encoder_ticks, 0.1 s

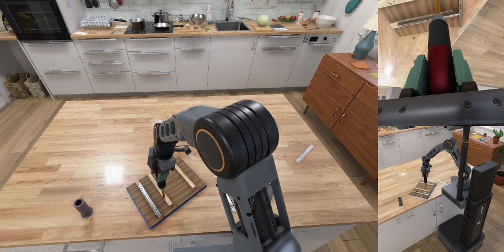R joints -28 26 109 20 48 70, 414 246 230, -14 21 -97, -83 -56 0, 35. Torso joints 555. Base. Camera 23 161 829, 73 -5 -68, -7 -100 0
1725,2344,3291,2277,2592,2843,35,555,0,0,2048

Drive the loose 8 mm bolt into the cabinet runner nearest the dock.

1693,2318,3307,2278,2593,2876,0,555,0,0,2048
